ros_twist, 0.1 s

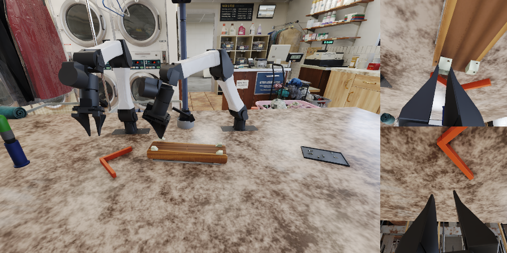R 354 -334 897, 38 -1 -93, -21 97 -9, 28. L 288 -104 846, -2 -39 -92, 99 -12 2, 15. Camera 922 -11 1167, -91 4 -41, 5 100 -1

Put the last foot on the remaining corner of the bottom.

right_twist: {linear: {x: 0.000, y: 0.000, z: 0.000}, angular: {x: 0.00, y: 0.00, z: 0.00}}
right_gripper: {position: 0.028}
left_twist: {linear: {x: -0.013, y: -0.021, z: -0.033}, angular: {x: 0.03, y: 0.03, z: -0.06}}
left_gripper: {position: 0.005}
